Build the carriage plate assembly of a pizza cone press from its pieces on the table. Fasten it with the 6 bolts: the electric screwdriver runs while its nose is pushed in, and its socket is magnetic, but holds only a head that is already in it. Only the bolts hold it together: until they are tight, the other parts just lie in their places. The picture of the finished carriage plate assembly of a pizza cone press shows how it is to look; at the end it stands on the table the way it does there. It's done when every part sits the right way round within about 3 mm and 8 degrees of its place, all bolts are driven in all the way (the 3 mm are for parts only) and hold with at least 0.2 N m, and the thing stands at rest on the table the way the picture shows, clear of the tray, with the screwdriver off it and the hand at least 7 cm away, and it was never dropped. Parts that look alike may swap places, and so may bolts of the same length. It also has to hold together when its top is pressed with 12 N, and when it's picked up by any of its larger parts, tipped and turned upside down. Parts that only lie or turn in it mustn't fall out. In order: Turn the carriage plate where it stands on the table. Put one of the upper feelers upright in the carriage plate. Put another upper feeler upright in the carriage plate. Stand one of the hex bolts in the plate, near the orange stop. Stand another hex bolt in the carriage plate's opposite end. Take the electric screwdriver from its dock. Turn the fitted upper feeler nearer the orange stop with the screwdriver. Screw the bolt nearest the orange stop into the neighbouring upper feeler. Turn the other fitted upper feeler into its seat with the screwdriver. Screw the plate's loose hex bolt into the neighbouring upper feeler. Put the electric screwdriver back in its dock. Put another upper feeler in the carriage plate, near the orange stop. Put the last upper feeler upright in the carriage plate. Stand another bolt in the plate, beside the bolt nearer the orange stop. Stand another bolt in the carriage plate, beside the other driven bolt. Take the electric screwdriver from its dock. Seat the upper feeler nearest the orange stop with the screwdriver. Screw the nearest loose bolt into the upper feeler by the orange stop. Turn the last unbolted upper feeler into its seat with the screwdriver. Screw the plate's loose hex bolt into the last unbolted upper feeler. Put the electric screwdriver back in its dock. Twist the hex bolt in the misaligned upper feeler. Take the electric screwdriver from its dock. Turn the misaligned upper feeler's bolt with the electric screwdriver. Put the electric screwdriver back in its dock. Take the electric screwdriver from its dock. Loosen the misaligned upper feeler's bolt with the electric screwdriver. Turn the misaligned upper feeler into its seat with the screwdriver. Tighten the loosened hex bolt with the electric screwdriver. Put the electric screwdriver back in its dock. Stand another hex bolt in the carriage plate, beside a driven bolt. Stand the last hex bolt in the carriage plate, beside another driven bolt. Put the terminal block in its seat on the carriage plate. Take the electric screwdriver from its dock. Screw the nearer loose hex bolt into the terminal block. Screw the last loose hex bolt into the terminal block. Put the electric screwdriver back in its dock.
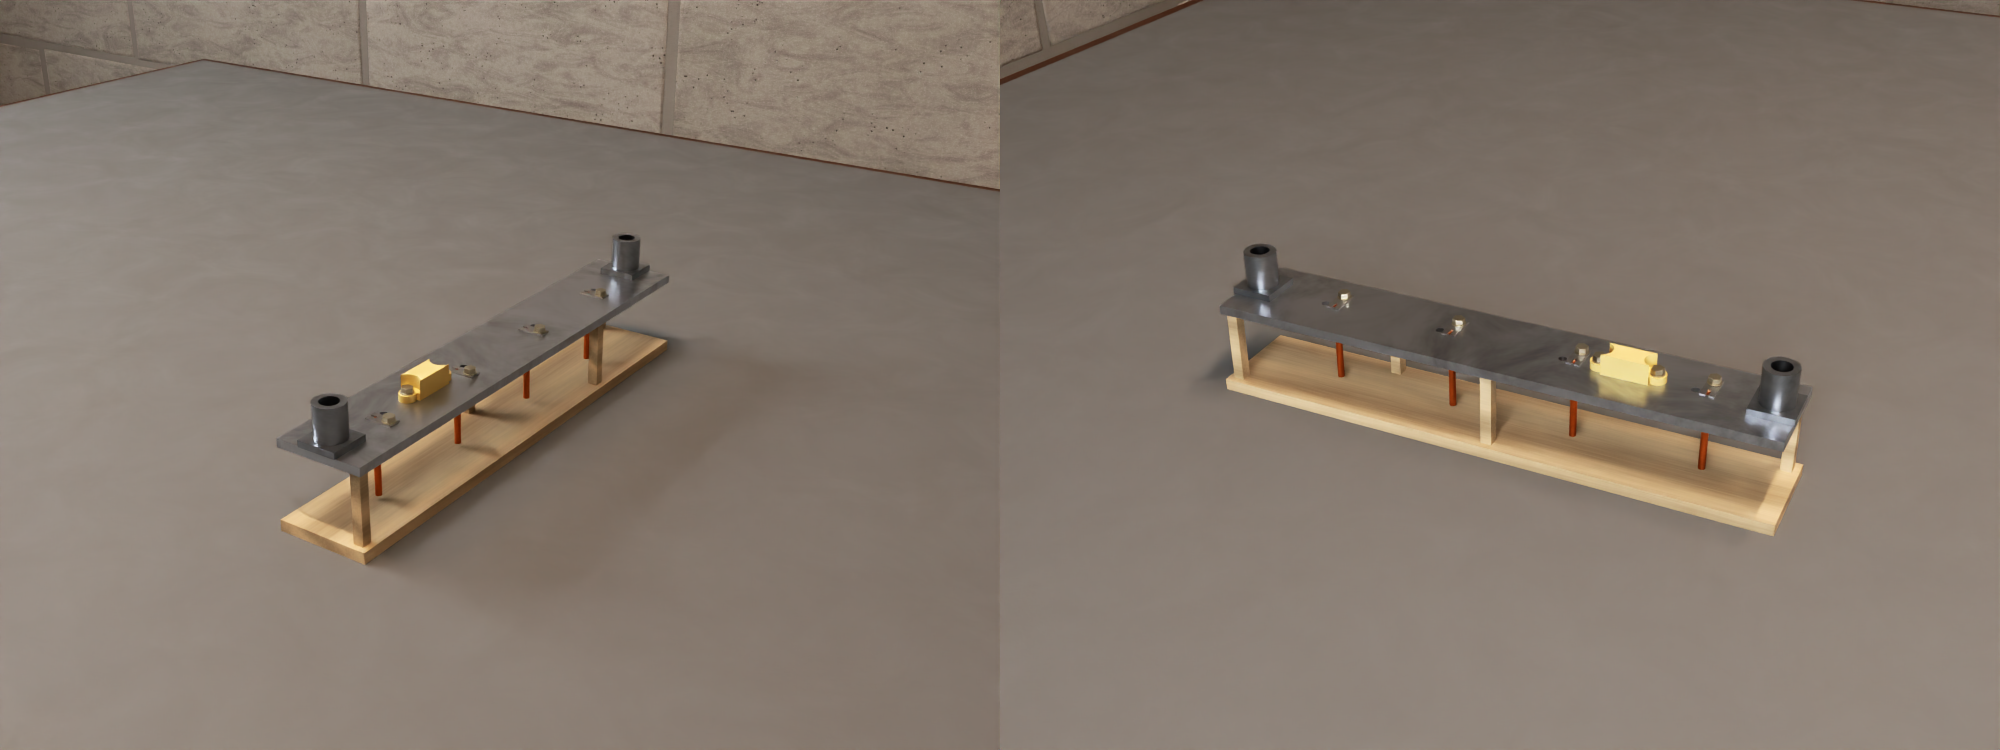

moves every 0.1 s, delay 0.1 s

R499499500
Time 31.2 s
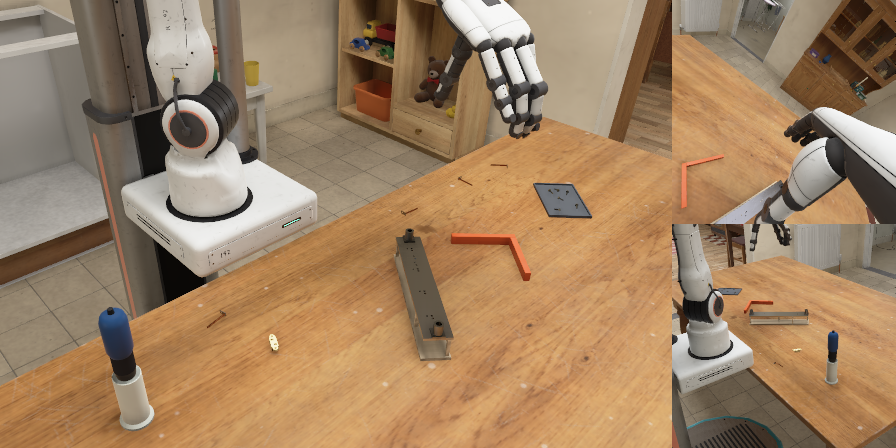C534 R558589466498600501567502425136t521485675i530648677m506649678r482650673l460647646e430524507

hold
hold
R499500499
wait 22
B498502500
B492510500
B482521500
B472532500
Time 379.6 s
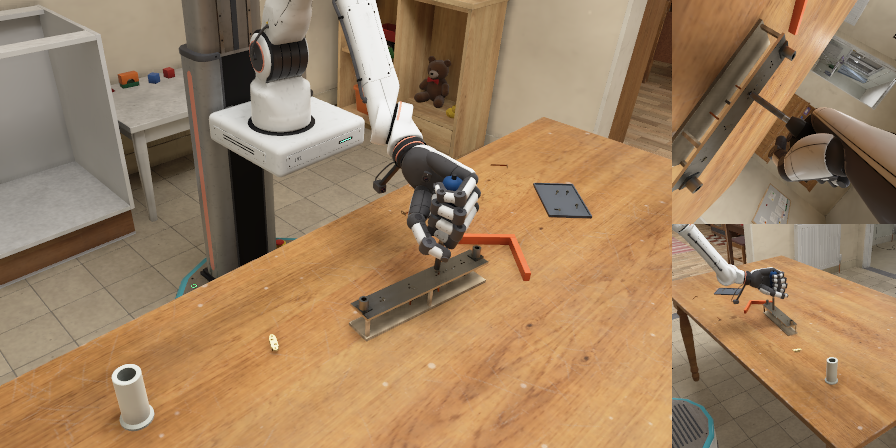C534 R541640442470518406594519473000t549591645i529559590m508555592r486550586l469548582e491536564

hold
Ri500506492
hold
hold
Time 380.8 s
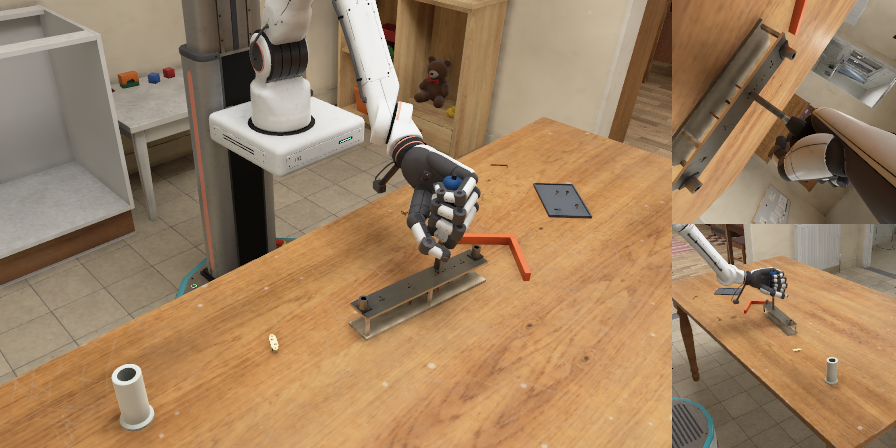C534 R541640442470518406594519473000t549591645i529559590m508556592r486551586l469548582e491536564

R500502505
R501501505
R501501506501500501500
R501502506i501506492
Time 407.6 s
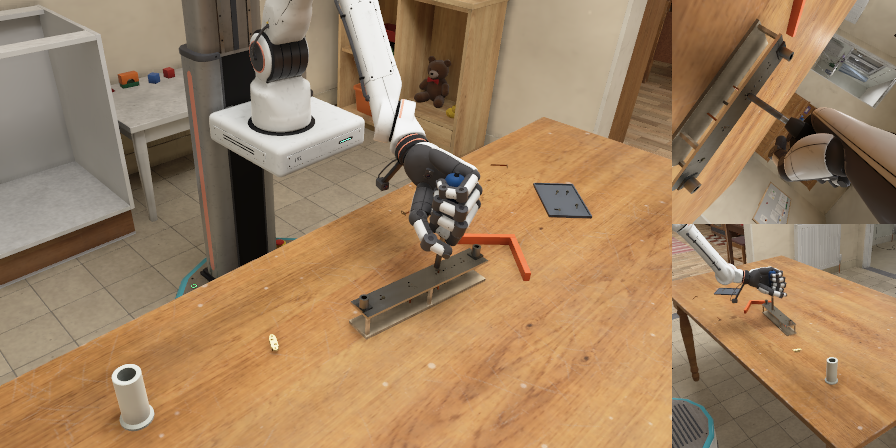C534 R542639444469518407594519472000t549591645i529559591m508556593r486551586l468549581e492536565

hold
hold
Rl500509490
hold
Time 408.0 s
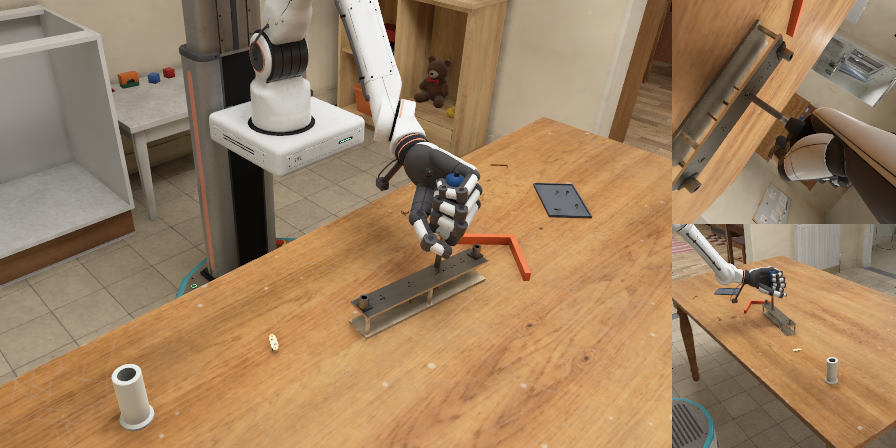C534 R542639444469518407594519472000t549591645i529559591m508556593r486551586l468549581e492535565

hold
hold
hold
hold
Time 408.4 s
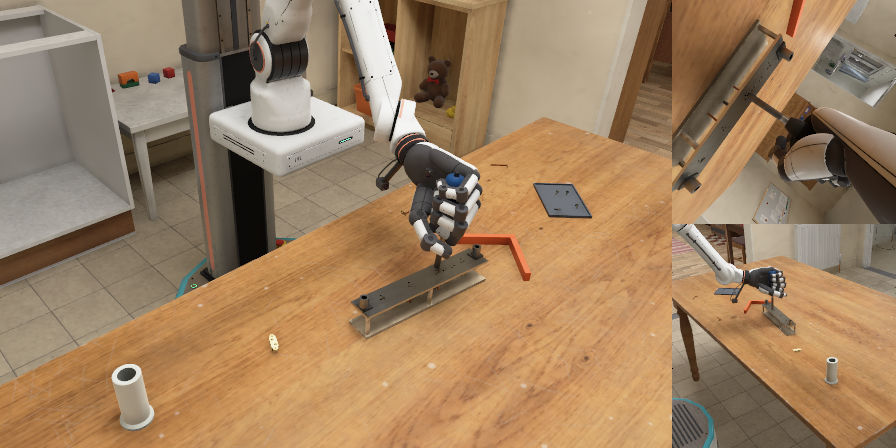C534 R542639444469518407594519472000t549591645i529559591m508556593r486551586l468549581e492535565

Ri501506491
Rm500509492r500509492
hold
hold
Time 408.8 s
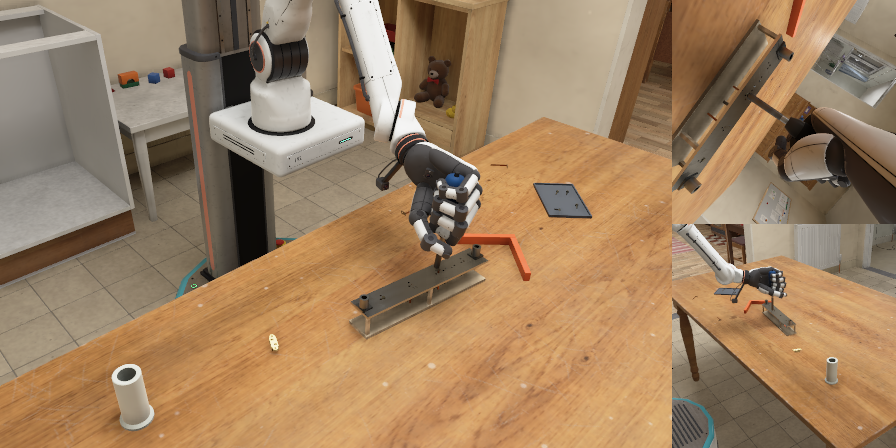C534 R542639444469518407594519472000t549591645i529559591m508555593r486551586l468549581e492535565

hold
Rr499509492
hold
Rl500509489
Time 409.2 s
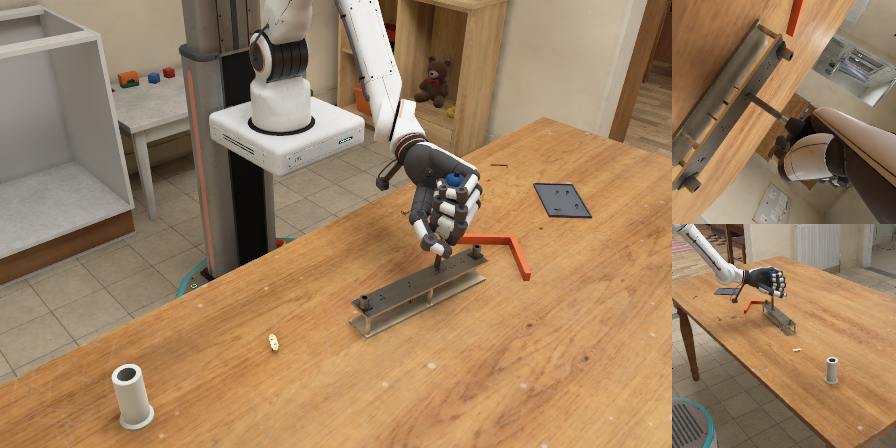C534 R542639444469518407594519472000t549591645i529559591m508555593r487551586l468549581e492536565

Ri500507491
hold
hold
hold
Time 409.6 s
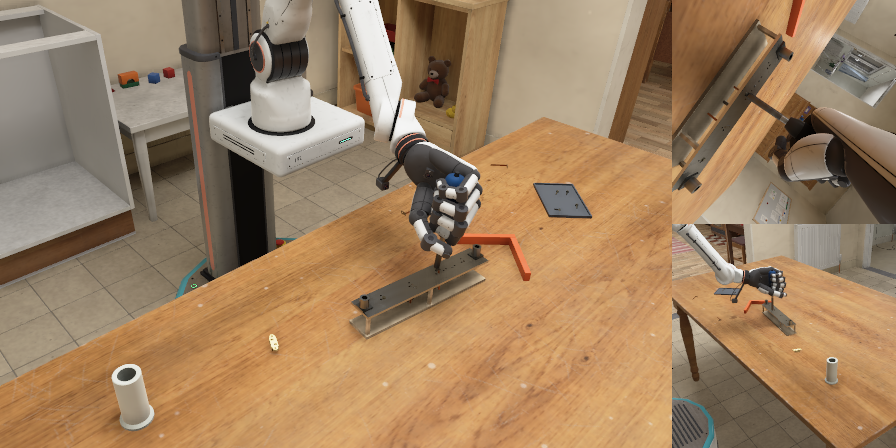C534 R542639444469518407594519472000t549591645i529559591m508555593r486551586l468548581e492535565

hold
Ri500507492
Rl500509490
hold
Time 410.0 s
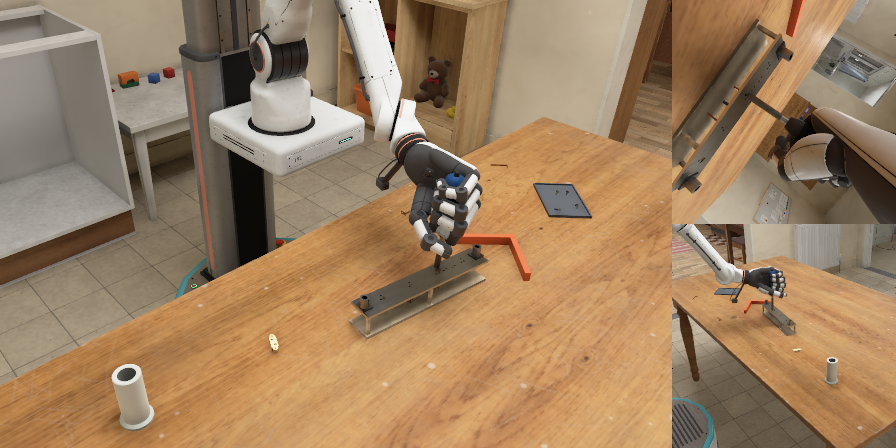C534 R542639444469518407594519472000t549591645i529559591m508555593r486551586l468548581e492535565

Rm499509492
hold
hold
hold
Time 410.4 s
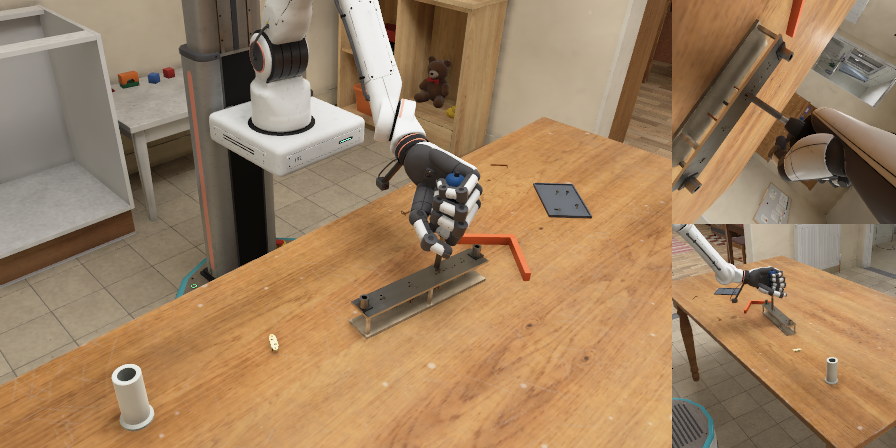C534 R542639444469518407594519472000t549591645i529559591m507555593r486551586l468548581e492535565

hold
Rm500509492
hold
hold
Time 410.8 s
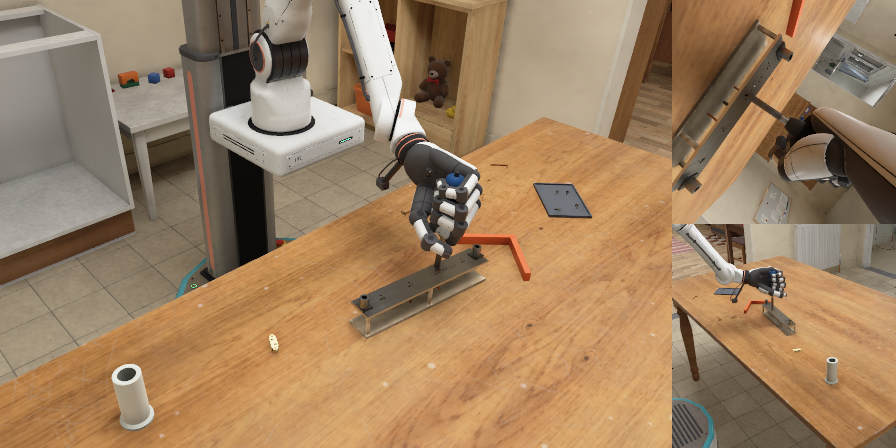C534 R542639444469518407594519472000t549591645i529559591m507555593r486551586l468548581e492535565

hold
hold
hold
Ri501507492
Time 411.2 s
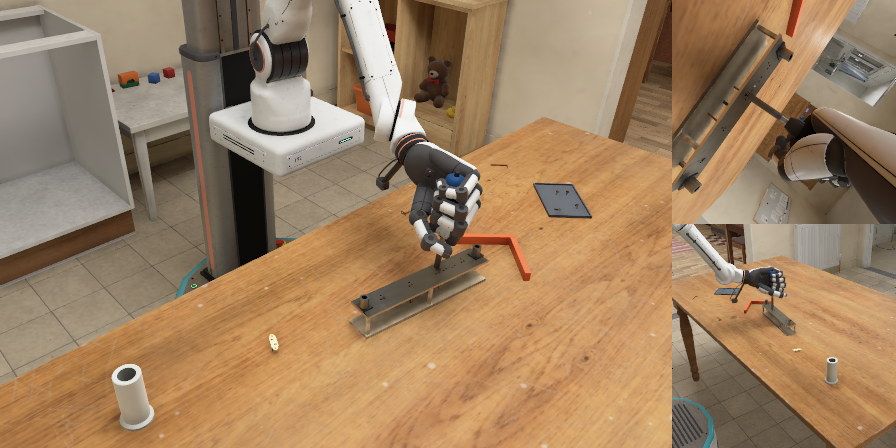C534 R542639444469518407594519472000t549591645i529559591m508555593r486551586l468548581e492535565

hold
Rr498509492
hold
hold
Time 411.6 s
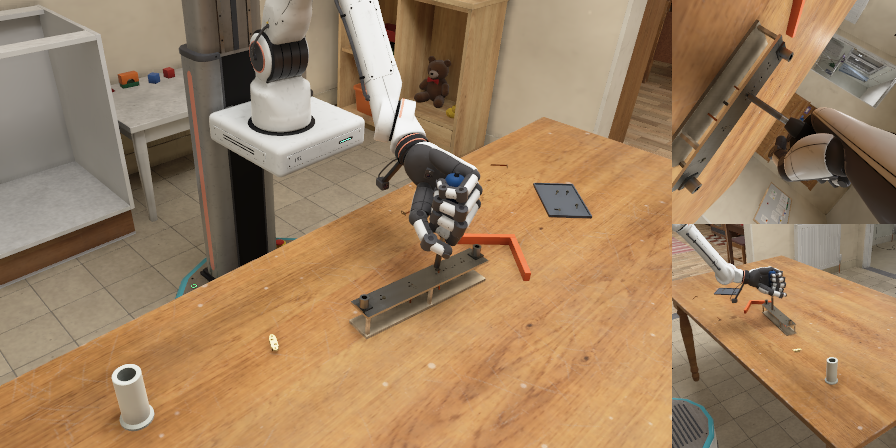C534 R542639444469518407594519472000t549591645i529559591m508555593r486551586l468548581e492535565

Rr499509492
hold
hold
hold
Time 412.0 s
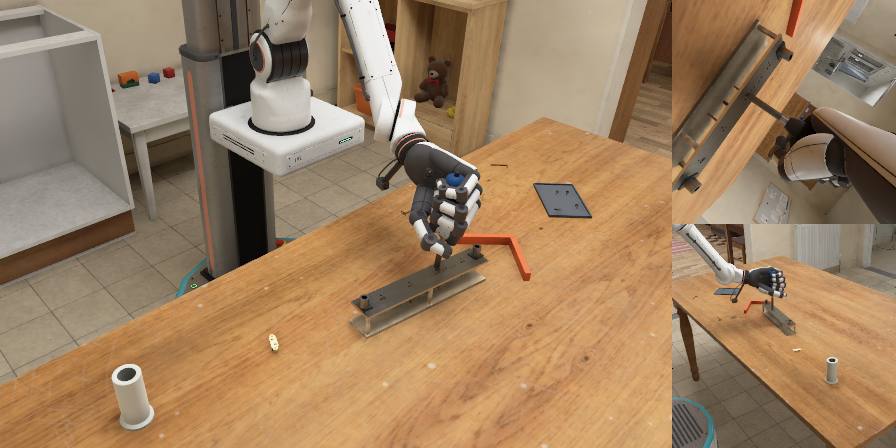C534 R542639444469518407594519472000t549591645i529559591m508555593r486551586l468548581e492535565

hold
hold
hold
hold
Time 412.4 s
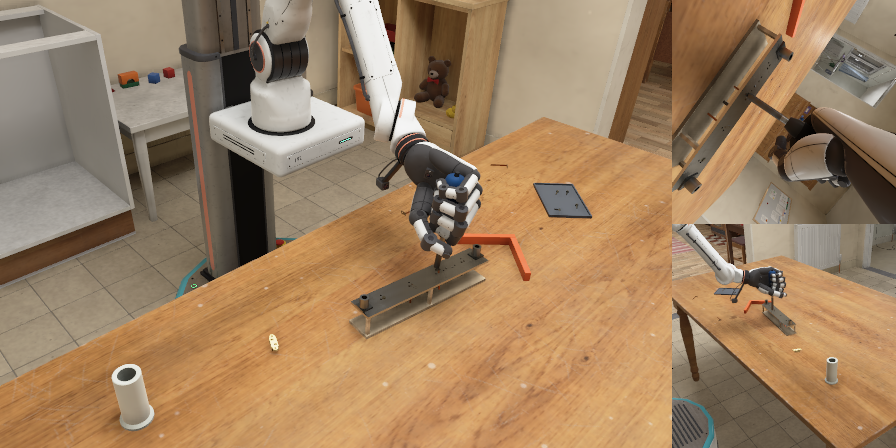C534 R542639444469518407594519472000t549591645i529559591m508555593r486551586l468548581e492535565

hold
hold
hold
hold
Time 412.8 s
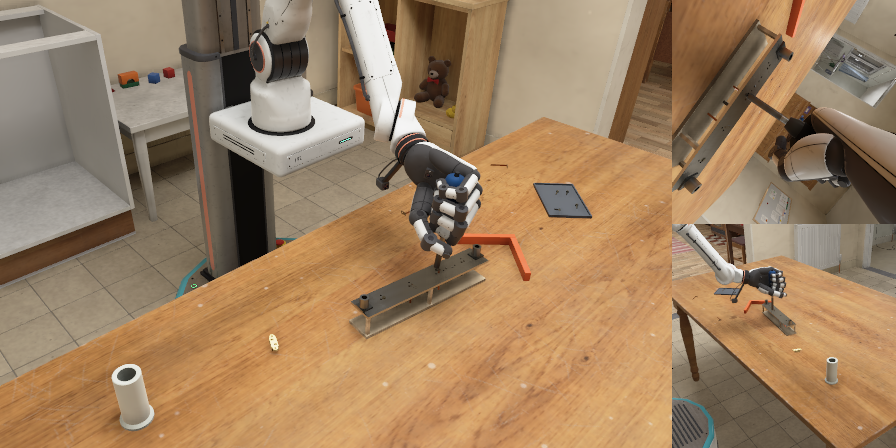C534 R542639444469518407594519472000t549591645i529559591m508555593r486551586l468548581e492535565

hold
Rr500509492
hold
Rm500509493
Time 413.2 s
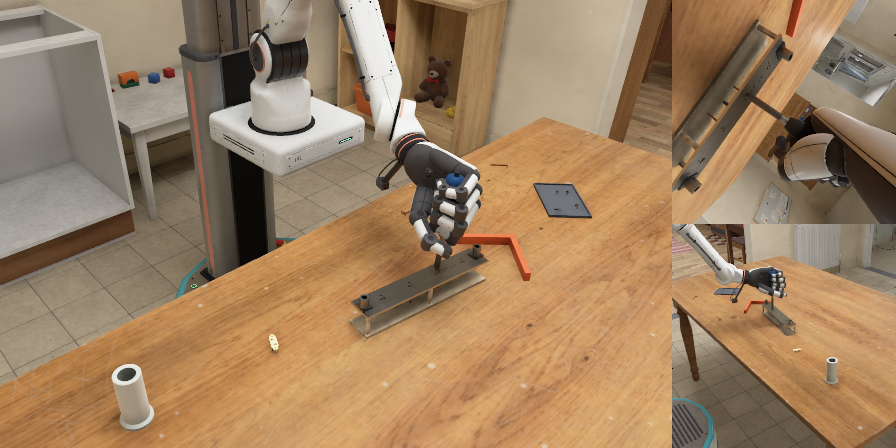C534 R542639444469518407594519472000t549591645i529559591m508555593r486551586l468548581e492535565

hold
Rr499509492
hold
hold
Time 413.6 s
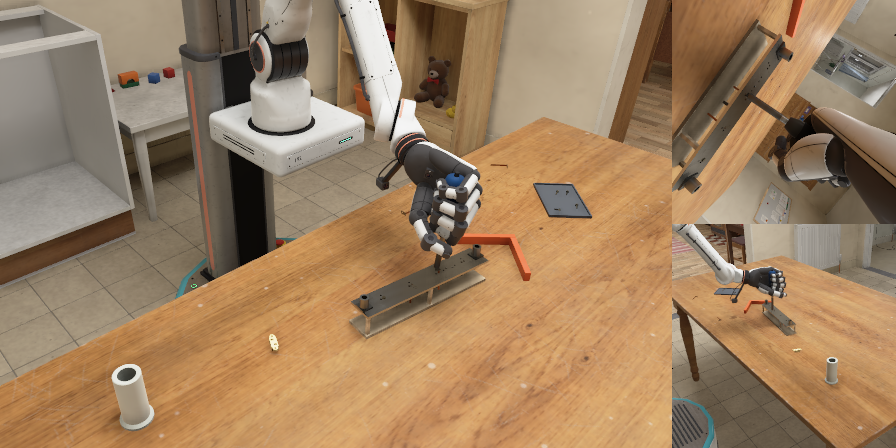C534 R542639444469518407594519472000t549591645i529559591m508555593r487551586l468548581e492535565

hold
Ri500507491l499509491
R499501501500499501500
R499501500
